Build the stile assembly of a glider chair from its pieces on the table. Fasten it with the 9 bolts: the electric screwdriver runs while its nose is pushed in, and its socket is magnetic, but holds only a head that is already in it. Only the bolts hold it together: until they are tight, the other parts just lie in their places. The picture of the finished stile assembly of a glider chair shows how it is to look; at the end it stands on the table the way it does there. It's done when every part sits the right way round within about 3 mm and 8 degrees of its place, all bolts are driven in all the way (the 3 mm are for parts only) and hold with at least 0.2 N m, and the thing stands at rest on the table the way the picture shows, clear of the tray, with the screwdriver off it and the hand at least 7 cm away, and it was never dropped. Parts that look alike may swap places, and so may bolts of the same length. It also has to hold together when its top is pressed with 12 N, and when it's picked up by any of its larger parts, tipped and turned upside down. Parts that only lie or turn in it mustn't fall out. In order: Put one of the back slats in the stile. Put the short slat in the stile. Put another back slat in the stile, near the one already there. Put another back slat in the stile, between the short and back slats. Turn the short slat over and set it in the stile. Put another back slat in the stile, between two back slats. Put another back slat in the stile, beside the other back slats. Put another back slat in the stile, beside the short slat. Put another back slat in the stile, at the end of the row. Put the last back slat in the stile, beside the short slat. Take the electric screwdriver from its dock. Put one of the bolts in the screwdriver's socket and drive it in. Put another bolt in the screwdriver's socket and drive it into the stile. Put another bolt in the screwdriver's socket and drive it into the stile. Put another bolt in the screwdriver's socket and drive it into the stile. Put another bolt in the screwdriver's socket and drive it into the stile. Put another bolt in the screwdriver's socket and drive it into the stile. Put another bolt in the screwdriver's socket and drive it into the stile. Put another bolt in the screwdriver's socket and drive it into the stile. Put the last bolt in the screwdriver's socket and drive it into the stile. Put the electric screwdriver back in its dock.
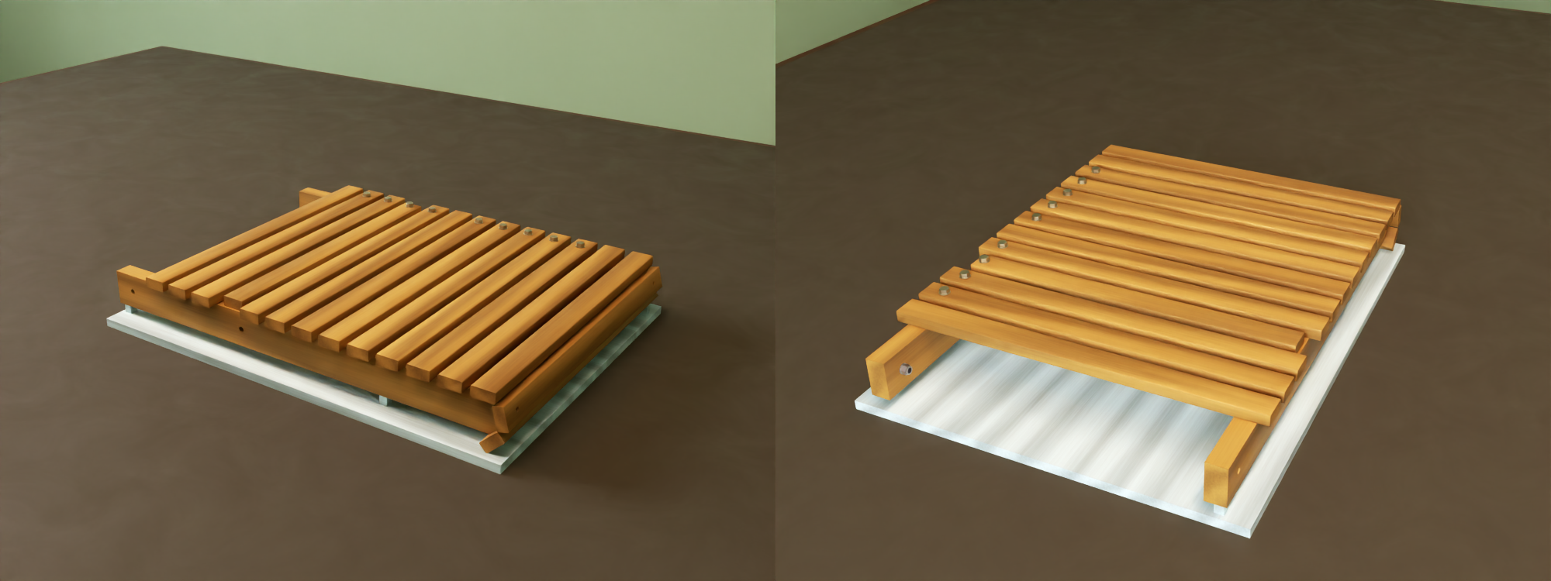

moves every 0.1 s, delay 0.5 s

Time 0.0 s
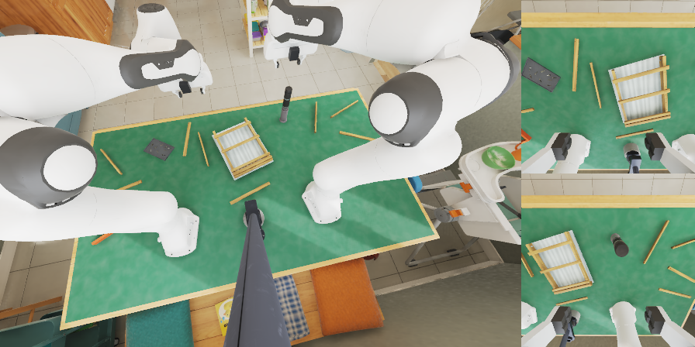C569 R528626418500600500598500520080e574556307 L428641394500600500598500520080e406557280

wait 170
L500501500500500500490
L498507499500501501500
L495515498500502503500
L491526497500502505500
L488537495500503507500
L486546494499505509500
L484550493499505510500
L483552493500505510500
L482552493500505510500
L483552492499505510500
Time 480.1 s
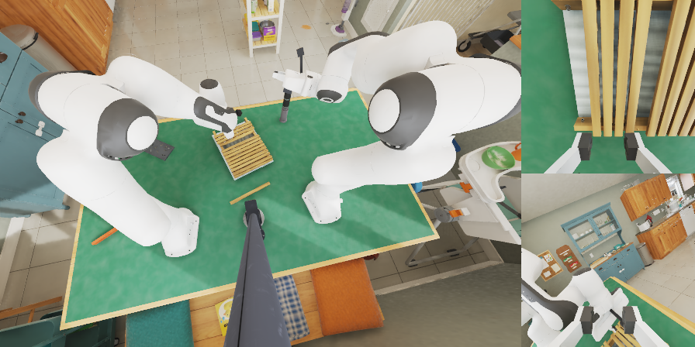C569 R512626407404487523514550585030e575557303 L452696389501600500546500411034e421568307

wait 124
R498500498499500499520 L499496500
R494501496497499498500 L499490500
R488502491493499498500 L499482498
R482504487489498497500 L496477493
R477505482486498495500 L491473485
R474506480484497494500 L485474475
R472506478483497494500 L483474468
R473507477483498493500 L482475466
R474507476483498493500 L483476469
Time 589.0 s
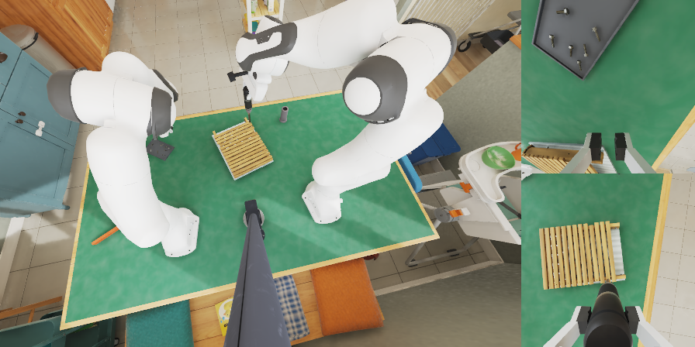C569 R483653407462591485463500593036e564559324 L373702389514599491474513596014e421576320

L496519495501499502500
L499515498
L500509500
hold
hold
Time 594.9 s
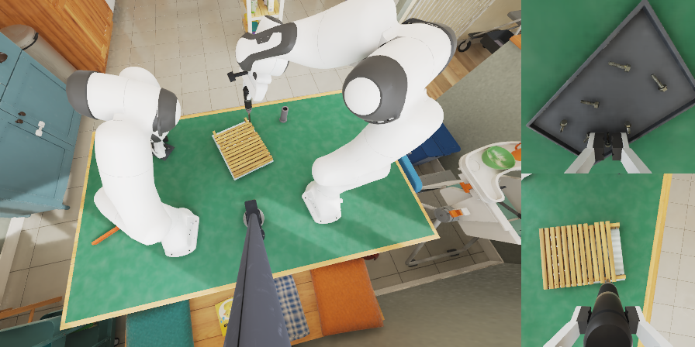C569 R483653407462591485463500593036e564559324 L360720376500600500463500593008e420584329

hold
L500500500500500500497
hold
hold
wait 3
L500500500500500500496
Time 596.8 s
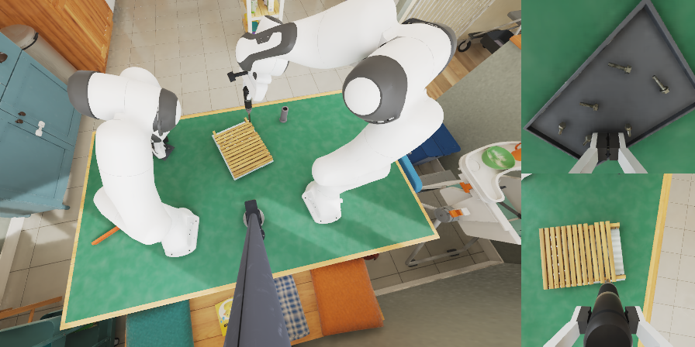C569 R483653407462591485463500593036e564559324 L360720376500600500463500593002e420584329

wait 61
R500501500
R501504501
R501506501
R500506501
R500504500
R500503500
R500501500
R500502500
R500501500
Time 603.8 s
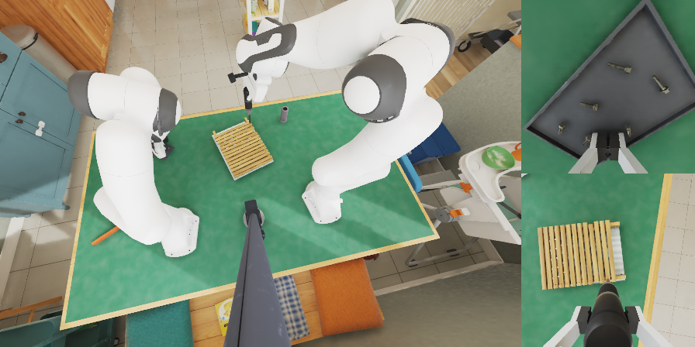C569 R483655407462591485464500593036e564559325 L360720376500600500463500593002e420584329

R501502500
hold
hold
R500499500
hold
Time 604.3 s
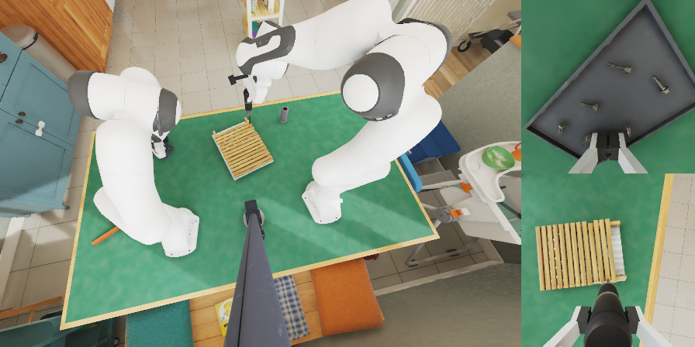C569 R483658407462591485464500593036e563560326 L360720376500600500463500593002e420584329

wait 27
R500500500
R501501500
hold
R500500500
R500500500
hold
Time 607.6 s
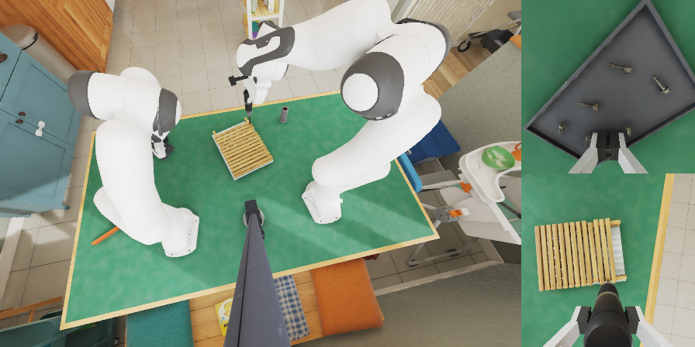C569 R483658407462591485464500593036e563560327 L360720376500600500463500593002e420584329

hold
hold
hold
hold
hold
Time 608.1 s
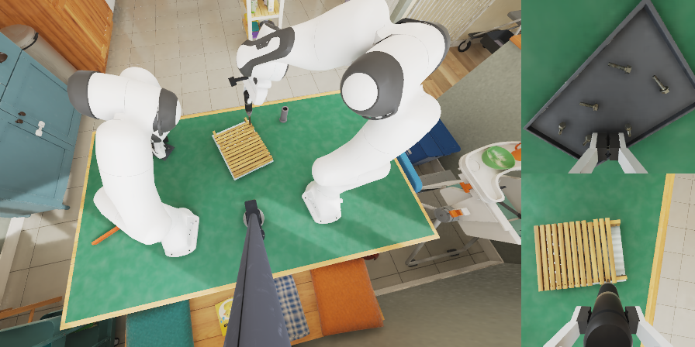C569 R483659407462591485464500593036e563560327 L360720376500600500463500593002e420584329

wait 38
R500500500
R500501500
R500502500
R500504500
hold
hold
hold
R501503499
hold
hold
R500503500
hold
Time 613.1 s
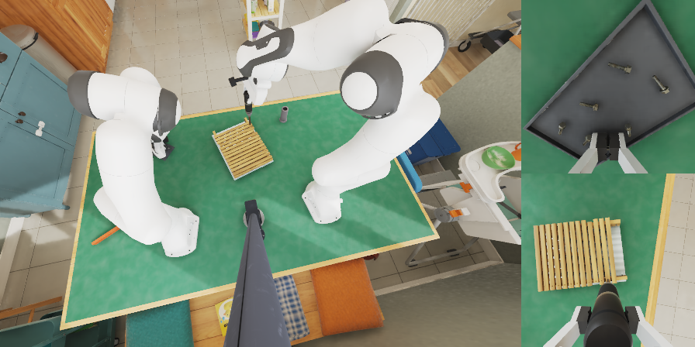C569 R483660407462591485464500593036e563560327 L360720376500600500463500593002e420584329

hold
hold
R500503500
hold
hold
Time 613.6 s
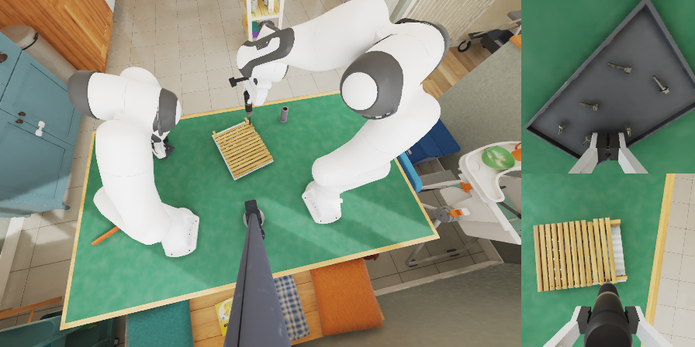C569 R483660407462591485463500593036e563560327 L360720376500600500463500593002e420584329

R500503499
R500504499
hold
hold
hold
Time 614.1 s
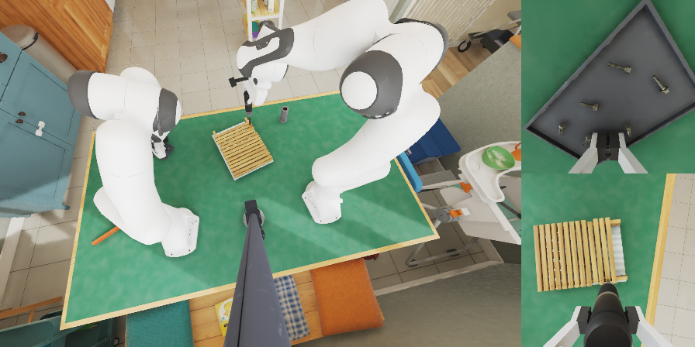C569 R483660407462591484463500593036e563560328 L360720376500600500463500593002e420584329

hold
hold
hold
hold
hold
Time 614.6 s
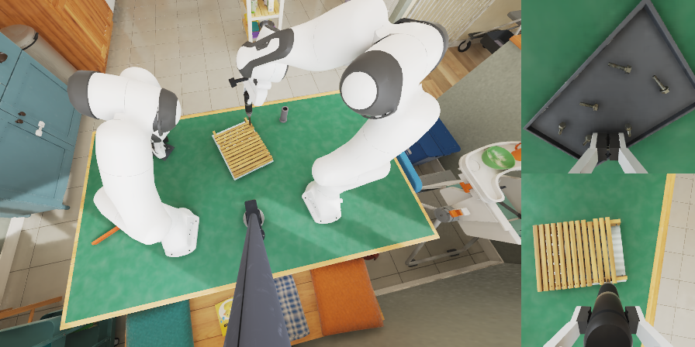C569 R483660407462591485463500593036e563560328 L360720376500600500463500593002e420584329

hold
hold
hold
hold
hold
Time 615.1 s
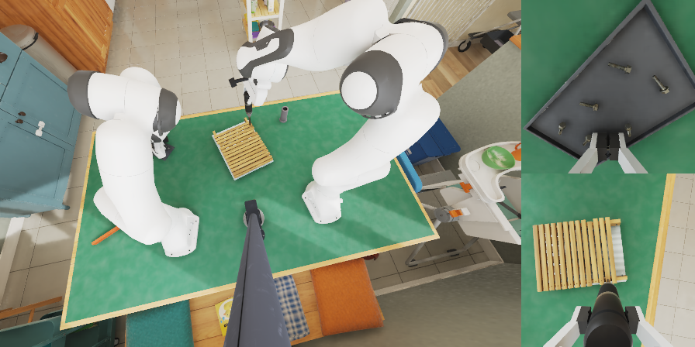C569 R483660407462591485463500593036e563560328 L360720376500600500463500593002e420584329

hold
hold
hold
hold
hold
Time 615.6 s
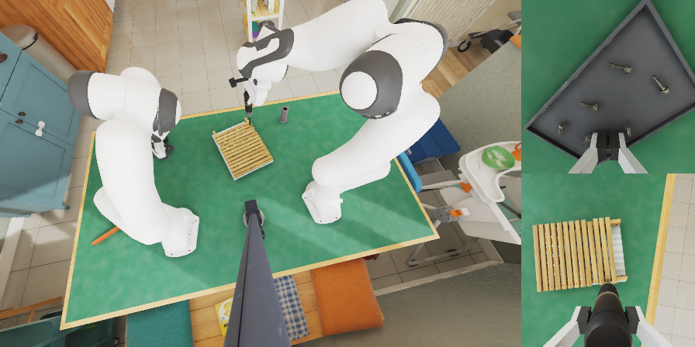C569 R483660407462591485463500593036e563560328 L360720376500600500463500593002e420584329

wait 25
R501503500
hold
hold
R500503500
R500503500501500499500
R500503499
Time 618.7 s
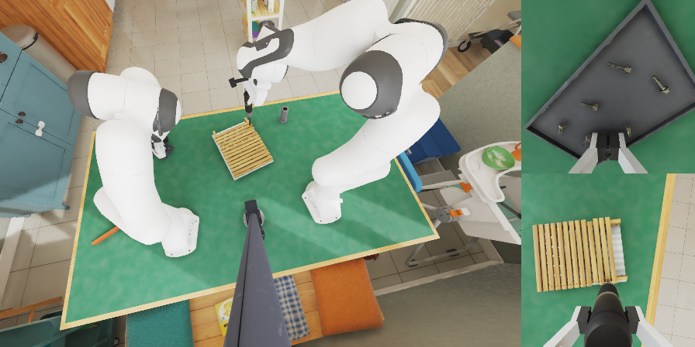C569 R483661407462591485463500593036e563560328 L360720376500600500463500593002e420584329

hold
hold
R500503500
hold
hold
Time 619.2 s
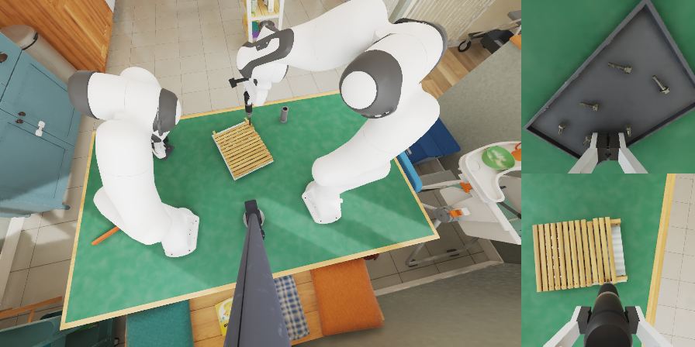C569 R483661407462591485463500593036e563560328 L360720376500600500463500593002e420584329

hold
R501503500
hold
hold
hold
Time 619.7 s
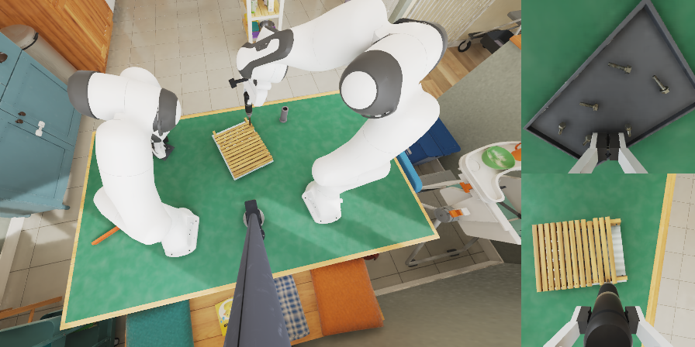C569 R483661407462591485463500593036e563560328 L360720376500600500463500593002e420584329

hold
R500503500
hold
R501504500
hold
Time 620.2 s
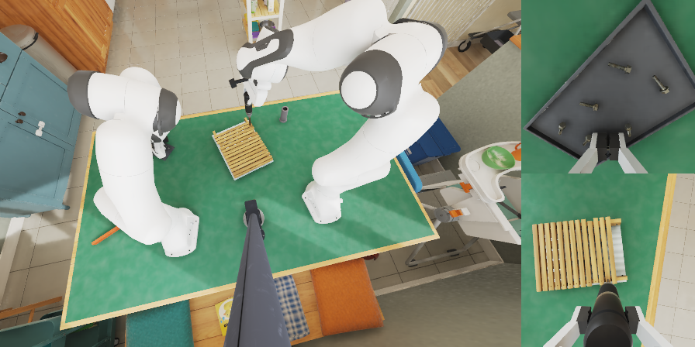C569 R483661407462591485463500593036e563560328 L360720376500600500463500593002e420584329

hold
hold
hold
R500504500
hold
R500502500
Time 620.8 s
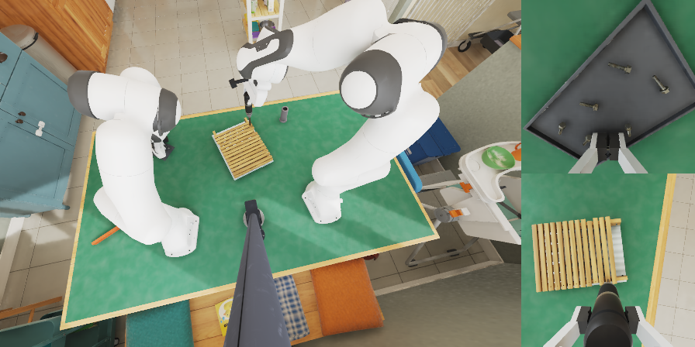C569 R483661407462591485463500593036e563560328 L360720376500600500463500593002e420584329

R501499500
R501498500
R500498500
R500499500
hold
R501502500
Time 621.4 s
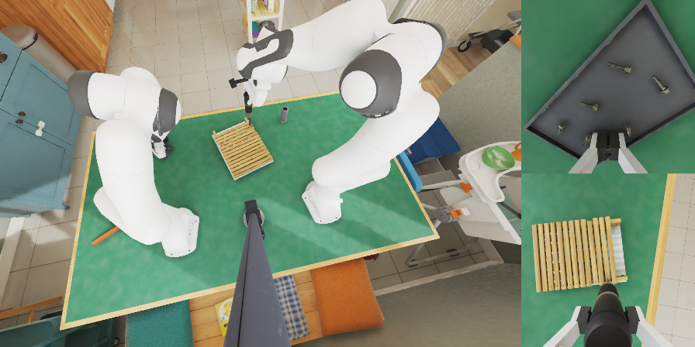C569 R483661407462591485463500593036e563560328 L360720376500600500463500593002e420584329

R501504500
R501506500
R500506500
hold
hold
R501502500501499500500
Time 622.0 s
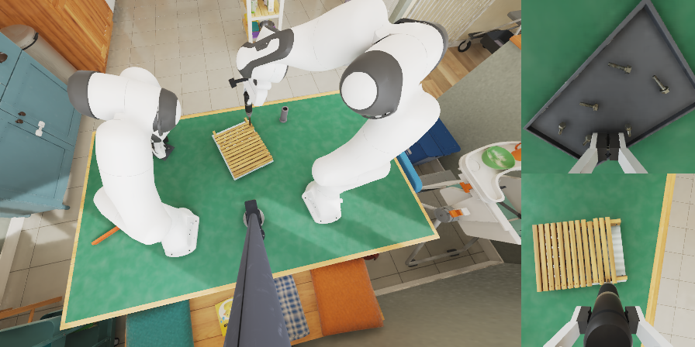C569 R483661407462591485463500593036e563560328 L360720376500600500463500593002e420584329

R501499500501498500500
R501498500501497500500
R500498500501497499500
R500499500
R500499500
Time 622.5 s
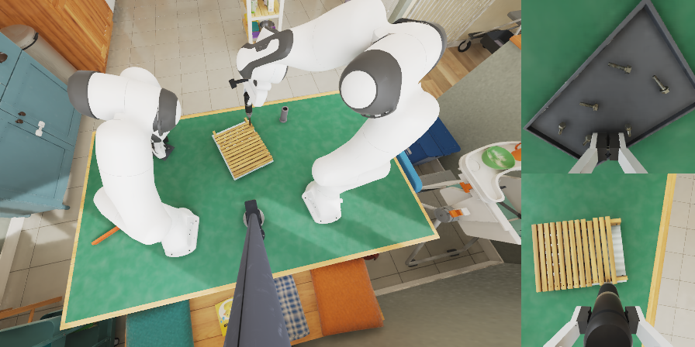C569 R483661407462591484463500593036e563560328 L360720376500600500463500593002e420584329

hold
hold
hold
hold
hold
hold
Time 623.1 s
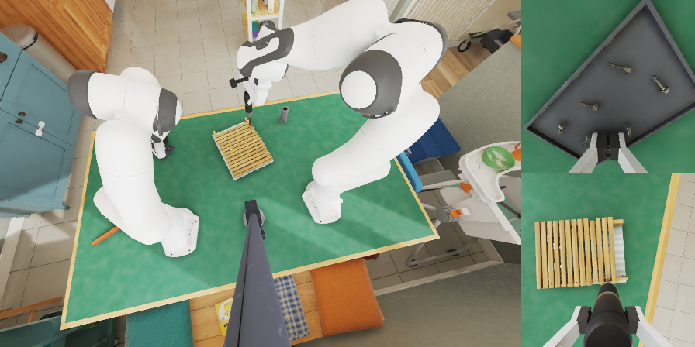C569 R483660406462591483460500591036e563560328 L360720376500600500463500593002e420584329

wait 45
R500498500
R500497500
R500496501
R501495501
R501495501
hold
hold
hold
hold
hold
R500499500
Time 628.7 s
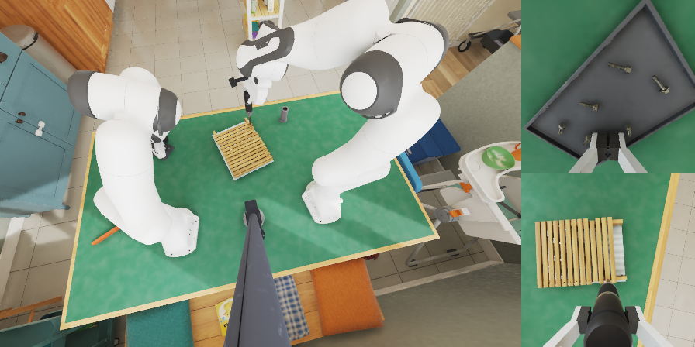C569 R483659407463591484460500591036e563560327 L360720376500600500463500593002e420584329

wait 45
L500498500
L500492500
L501485500
L503480501499500499500
R500499500500500501500 L508479502499501498500e504486484
L519482505499502495500
R500499500500500500500 L531487507498504491500
L543490509497505487500
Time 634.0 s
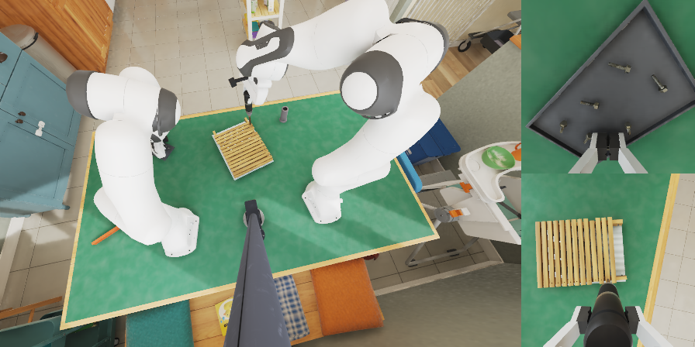C569 R483659407463591484460500591036e563560327 L360718376500600500463500593002e420582327

L551491511498506485500
L555491512498507484500
L555491512498507483500e499496494
L554491512499506483500
L555492512499506483500
